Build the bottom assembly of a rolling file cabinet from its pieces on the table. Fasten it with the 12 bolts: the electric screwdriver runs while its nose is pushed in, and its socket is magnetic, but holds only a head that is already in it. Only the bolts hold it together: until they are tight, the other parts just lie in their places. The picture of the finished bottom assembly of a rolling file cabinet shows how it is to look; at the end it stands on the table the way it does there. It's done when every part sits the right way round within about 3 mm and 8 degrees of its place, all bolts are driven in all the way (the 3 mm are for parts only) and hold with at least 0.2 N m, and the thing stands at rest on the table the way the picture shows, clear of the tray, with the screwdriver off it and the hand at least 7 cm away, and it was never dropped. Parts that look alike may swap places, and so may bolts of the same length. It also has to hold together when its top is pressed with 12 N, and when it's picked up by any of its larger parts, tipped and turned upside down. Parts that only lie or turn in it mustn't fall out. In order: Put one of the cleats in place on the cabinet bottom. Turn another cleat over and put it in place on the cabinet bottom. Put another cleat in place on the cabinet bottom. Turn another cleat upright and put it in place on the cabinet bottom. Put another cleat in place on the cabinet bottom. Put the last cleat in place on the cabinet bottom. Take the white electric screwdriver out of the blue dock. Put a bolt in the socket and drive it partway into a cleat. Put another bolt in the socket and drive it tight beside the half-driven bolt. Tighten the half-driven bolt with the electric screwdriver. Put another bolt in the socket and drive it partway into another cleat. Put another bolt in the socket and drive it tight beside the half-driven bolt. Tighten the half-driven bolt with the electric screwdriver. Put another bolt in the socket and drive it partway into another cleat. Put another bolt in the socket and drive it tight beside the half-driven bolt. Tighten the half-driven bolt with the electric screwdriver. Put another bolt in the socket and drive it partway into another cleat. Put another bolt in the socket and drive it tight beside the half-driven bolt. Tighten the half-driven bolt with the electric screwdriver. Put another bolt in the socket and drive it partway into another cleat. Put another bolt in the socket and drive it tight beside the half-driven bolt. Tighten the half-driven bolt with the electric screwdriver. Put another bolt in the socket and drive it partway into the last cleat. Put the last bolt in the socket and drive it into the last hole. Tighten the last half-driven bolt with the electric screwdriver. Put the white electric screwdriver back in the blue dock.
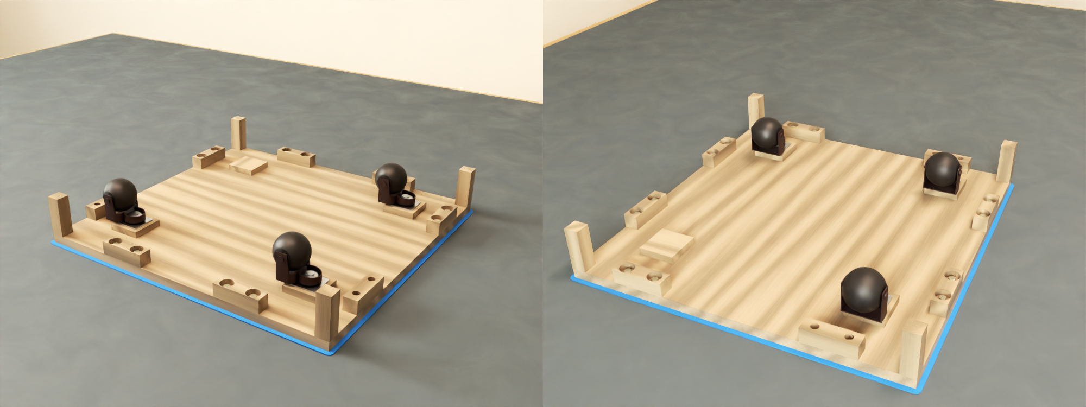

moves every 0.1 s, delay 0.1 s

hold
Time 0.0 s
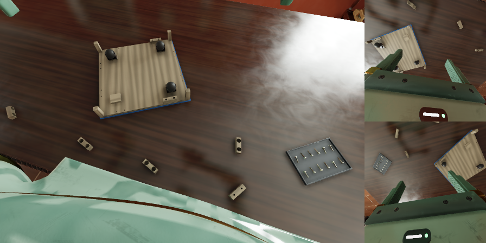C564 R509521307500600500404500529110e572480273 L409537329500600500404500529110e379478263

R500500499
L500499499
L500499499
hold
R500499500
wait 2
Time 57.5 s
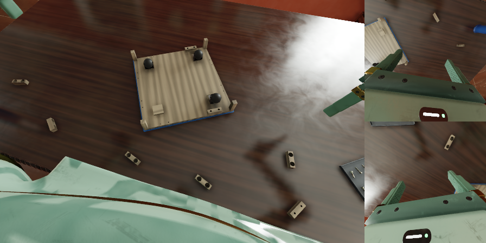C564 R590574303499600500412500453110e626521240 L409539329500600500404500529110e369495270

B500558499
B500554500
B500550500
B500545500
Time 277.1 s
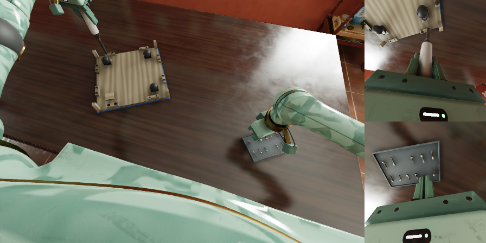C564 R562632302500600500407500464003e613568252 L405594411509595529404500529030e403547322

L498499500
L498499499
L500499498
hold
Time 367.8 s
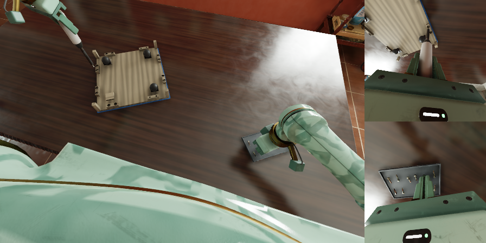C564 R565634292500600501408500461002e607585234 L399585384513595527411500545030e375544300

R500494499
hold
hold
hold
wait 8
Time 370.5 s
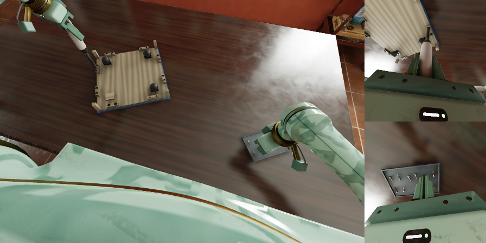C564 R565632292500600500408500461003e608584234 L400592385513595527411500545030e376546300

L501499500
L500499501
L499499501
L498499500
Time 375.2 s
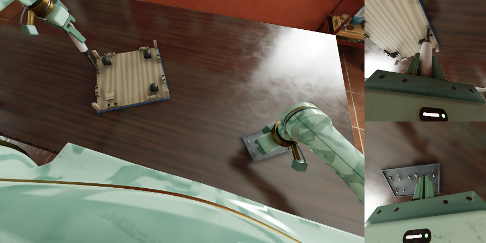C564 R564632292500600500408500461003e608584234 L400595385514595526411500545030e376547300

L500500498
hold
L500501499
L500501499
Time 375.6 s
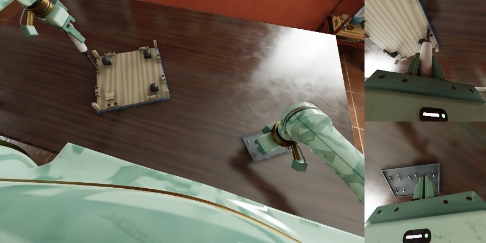C564 R564632292500600500408500461003e608584234 L400595385514595527411500545030e376547300

hold
R500500500
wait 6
L500500500
L500499500
L500498500
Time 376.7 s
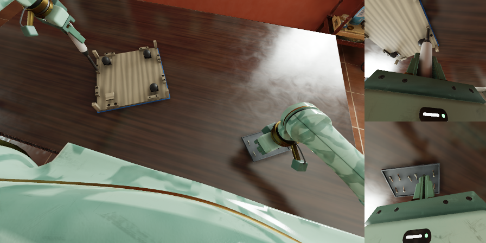C564 R564632292500600500408500461003e608584234 L400595385514595527411500545030e376547300

L500497500
hold
hold
L500498499
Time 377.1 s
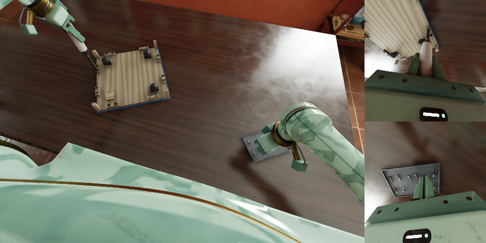C564 R565632292500600500408500461003e608584234 L400594385514595527411500545030e376547300

L499499499
L499499498
L499499498
L498499498
hold
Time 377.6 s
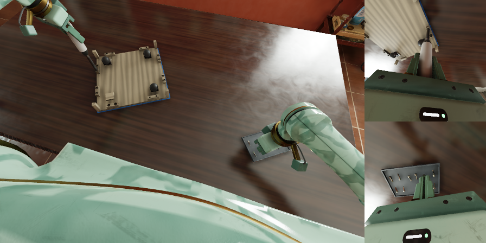C564 R565632292500600500408500461003e608584234 L400595385514595527411500545030e376547299

L500499498
L502499498
L503499499
L503499501
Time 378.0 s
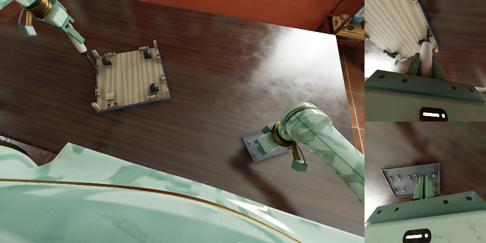C564 R565632292500600500408500461003e608584234 L400595384514595527411500545030e375547299

hold
L500499501
L498499501
L497499500
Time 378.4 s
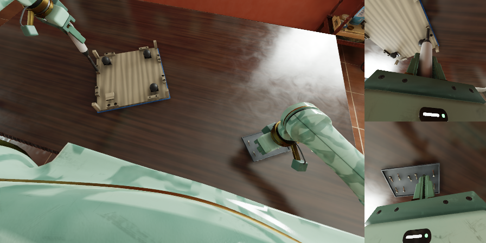C564 R565632292500600500408500461003e608584234 L400595385514595527411500545030e376547300

L497499499
L498499498
L499499497
L500499497
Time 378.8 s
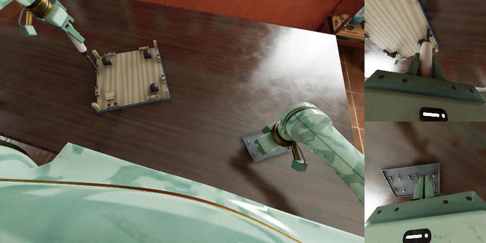C564 R565632292500600500408500461003e608584234 L399595385514595527411501545030e376547299

hold
L500499500
hold
hold
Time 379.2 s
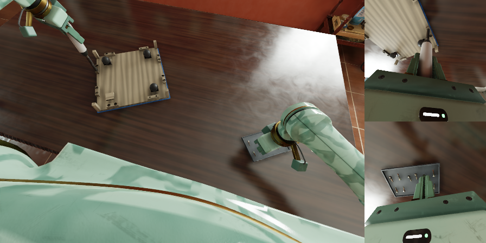C564 R565632292500600500408500461003e608584234 L399595385514595527411500545030e375547299

hold
hold
hold
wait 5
L500499500
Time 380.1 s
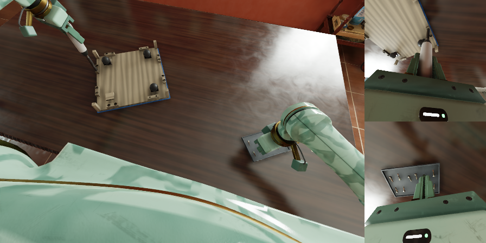C564 R565632292500600500408500461003e608584234 L399595385514595527411500545030e376547299

L501498500
L501497500
L501496500
hold
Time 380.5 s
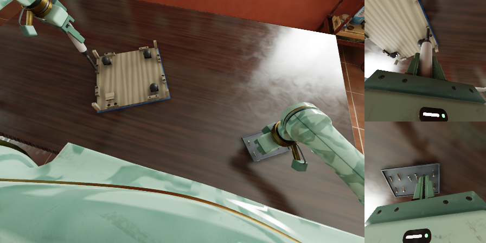C564 R565632292500600500408500461003e608584234 L399595385514595527411500545030e376547299

hold
hold
L500499499
hold
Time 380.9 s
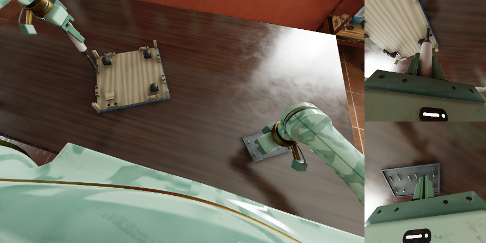C564 R565632292500600500408500461003e608584234 L400594385514595527411500545030e376547300

L499499499
L500500499
L502500499
hold
L501499500
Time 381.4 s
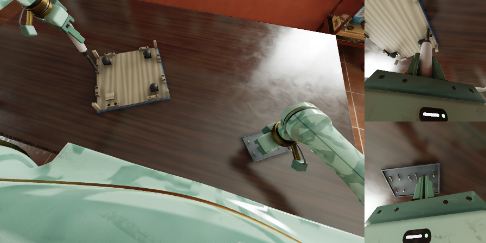C564 R565632292500600500408500461003e608584234 L400595385514595527411500545030e376547300

L499499502
L498499502
hold
L498499498
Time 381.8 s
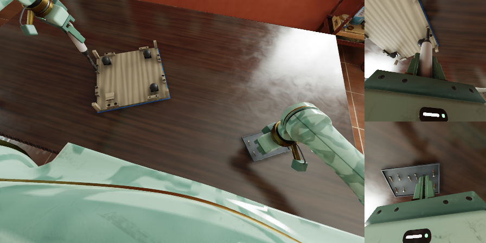C564 R565632292500600500408500461003e608584234 L399595386514596526411501545030e377547300

L499499497
L500499496
L501499497
L502498498
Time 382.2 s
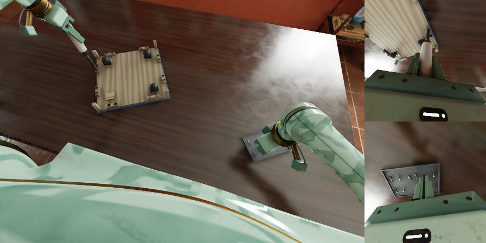C564 R565632292500600500408500461003e608584234 L399595385514595527411500545030e376547299

hold
L501498500
hold
L499499500
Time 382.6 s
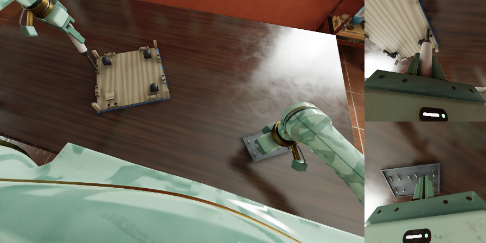C564 R565632292500600500408500461003e608584234 L400595385513595527411500545030e376547299

hold
L500499499
hold
hold
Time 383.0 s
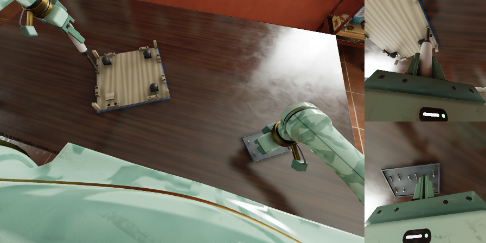C564 R565632292500600500408500461003e608584234 L400595385514595527411500545030e376547299

hold
hold
hold
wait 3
L500500499
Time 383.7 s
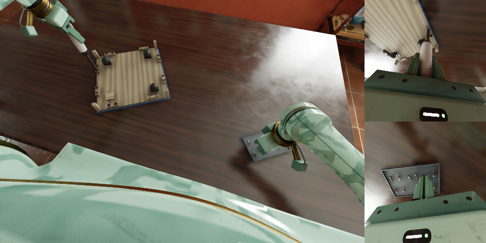C564 R565632292500600500408500461003e608584234 L400595385514595527411500545030e376547299

L500501499
L500503499
L500504500
L500504500
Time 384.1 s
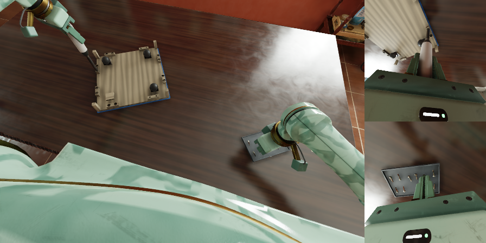C564 R565632292500600501408500461003e608584234 L399595385514595527411500545030e376547299

hold
hold
hold
hold
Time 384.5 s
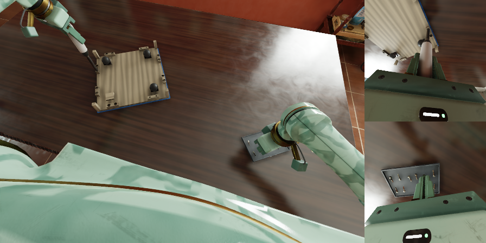C564 R564632292500600500408500461003e608584234 L399595385514595527411500545030e376547300

hold
L501503499
hold
hold
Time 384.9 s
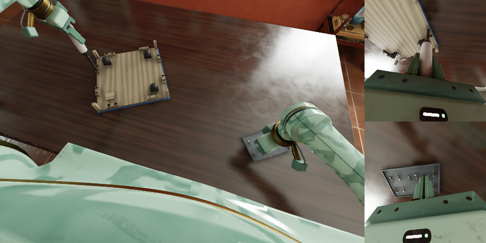C564 R564632292500600500408500461003e608584234 L400596385513595527411500545030e376547300

L501500500
L501499500
hold
L500500499
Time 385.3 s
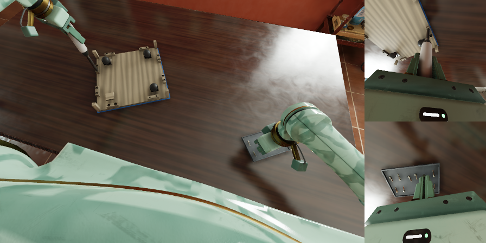C564 R565632292500600500408500461003e608584234 L400595385513595527411500545030e376547300

hold
hold
hold
hold
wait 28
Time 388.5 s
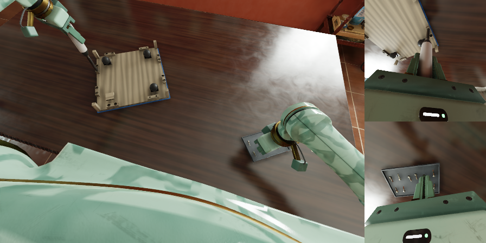C564 R565632292500600500408500461003e608584234 L400595385513595527411500545030e376547299

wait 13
R498495501500502502500 L501495499
R494488503499505504500 L501486499
R485483509498511509500 L504476497
R474480516496519516500e494502517 L511472493
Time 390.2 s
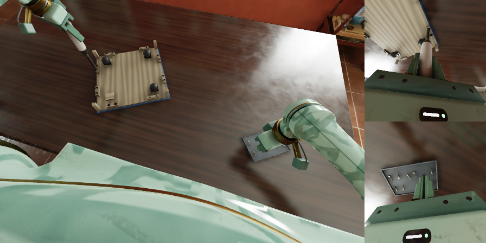C564 R563629293496600500406496466003e609583235 L400592385514595527411500545030e376547299

R466481521493524521500 L522475487
R463484523490526523500 L533479480500499500500
R462486523488527523500 L541482476
R462486523486527523500 L544485475500499499500
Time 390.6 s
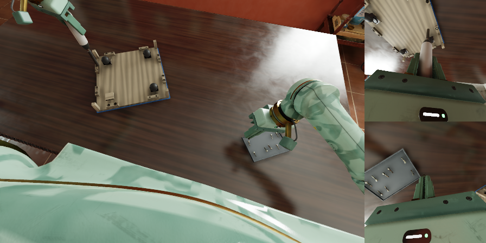C564 R548621302466594494406466502003e605583243 L411582378513595527410499544030e374543298

R461486523483526523500e479509516 L545486475499499499500
R459487522481524523500 L545484475499499499500
R458487520479522522500 L545483475
R458485519477521521500 L545483475500499499500
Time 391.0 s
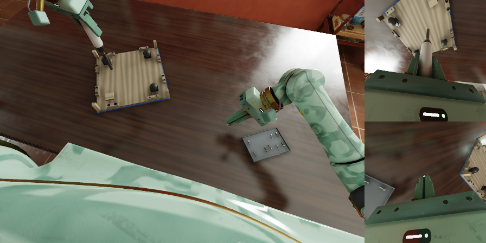C564 R532616312435575490430445546003e597586251 L429576368513595527409500542030e375542300

R457485520475519521500 L546484475
R456487520474517521500e468510515 L547485473500499500500
R456488520472515521500 L547486473500499500500
R457489519471513521500 L546485475
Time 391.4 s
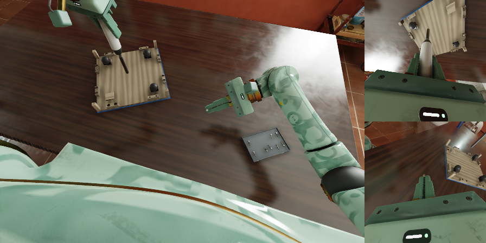C564 R514610321413547487463453580003e586589258 L448570357512595528409500541030e381542307

R458489519471510520500 L545484477500499499500
R459489518471507519500 L545484478
R464489516475505516500 L546483476500499499500e536486526
R473491511481503512500 L546483474
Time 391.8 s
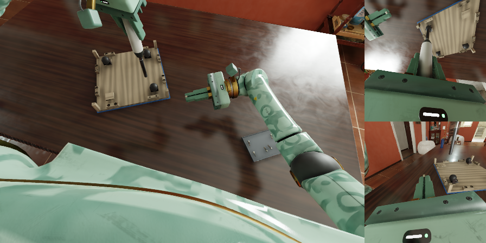C564 R496605329402513485483485597003e571590266 L467564348512595528408500539030e393538318

R483494506488502507500 L544483473500499500500
R490496503493501504500 L540484473500499500500
R494498501 L532487478
R497499500499500501500 L521490486e522490507
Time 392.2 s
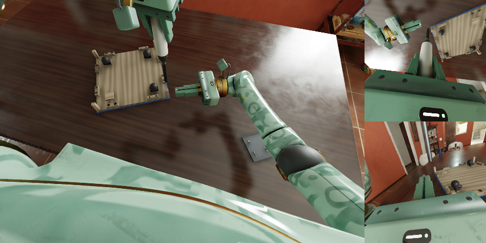C564 R490602332401501486486500599003e563589270 L485557337511595528407500538030e409528327

R499500500 L512494493
L507497496
L504497497500499500500
L502498498
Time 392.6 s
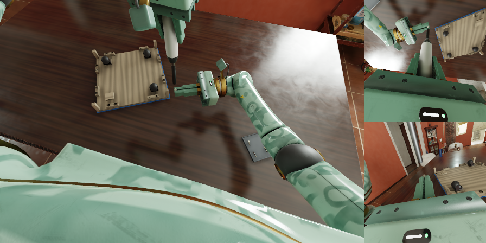C564 R489603332401500486486500599003e562588270 L490555334512595528407500538030e416525329

hold
hold
hold
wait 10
L500502499
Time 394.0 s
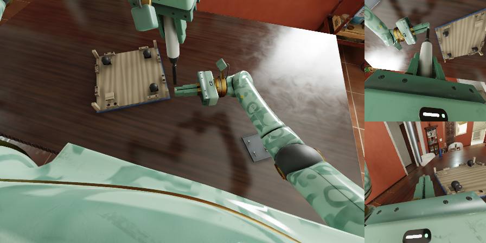C564 R489603332401500486486500599003e562588270 L491555334511595528407500537030e416525329

L499509500
L499514500
L499514499
L499511499
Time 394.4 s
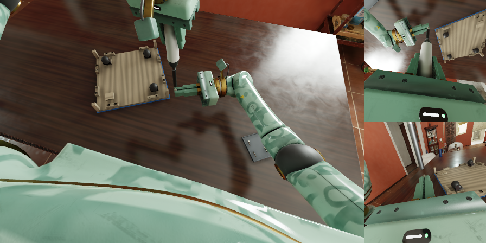C564 R489603332401500486486500599003e562588270 L490560334511595528407500537030e416527329

L500507499
L500504499
L500503499
L500503500
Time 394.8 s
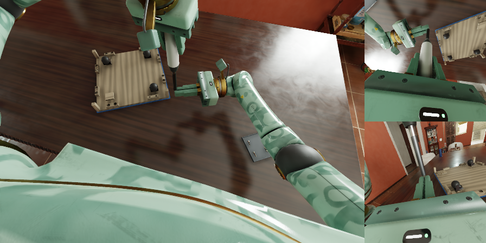C564 R489603332401501486486500599003e562588270 L490563334512595528407500537030e415530329

R500498499500500500509 L501504501
L501505501
L500504500
L499503499
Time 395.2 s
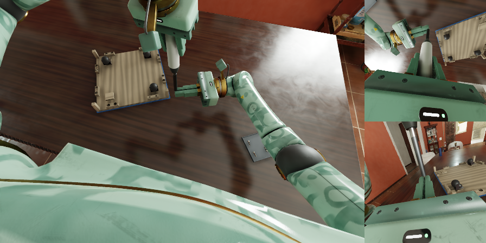C564 R489603332401501487487500599003e562588270 L491564334512596527407501537030e416531329

R499497500
L500500499
L500497500
R500497499 L500496500
